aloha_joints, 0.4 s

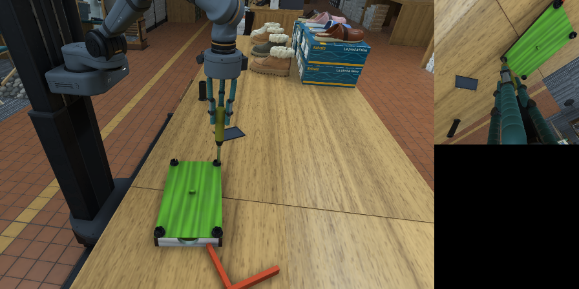R joints 25 -5 41 70 -25 82 -48, 616 -224 215, -1 -2 -100, 9 -100 2, 34. Torso joints 752. Base. Camera 708 -931 610, -12 81 -57, 99 15 2
[0.434, -0.088, 0.718, 1.226, -0.440, 1.424, -0.842, 0.26, 0.752, 0.000, 0.000, 0.000]

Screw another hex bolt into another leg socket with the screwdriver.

[0.485, -0.088, 0.581, 1.484, -0.283, 1.179, -0.840, 0.19, 0.752, 0.000, 0.000, 0.000]
